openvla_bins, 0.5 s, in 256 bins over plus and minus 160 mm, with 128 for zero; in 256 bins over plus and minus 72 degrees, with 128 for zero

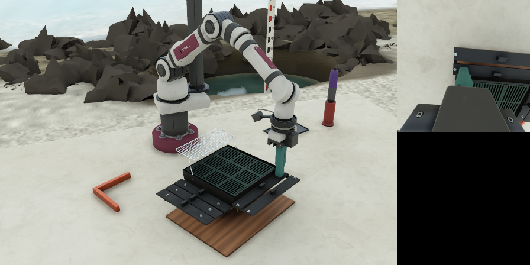R 229 111 1202, 3 88 47, -71 35 -62, 0. Camera 773, -3 -88 -47

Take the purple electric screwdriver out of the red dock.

142 88 138 127 119 118 2
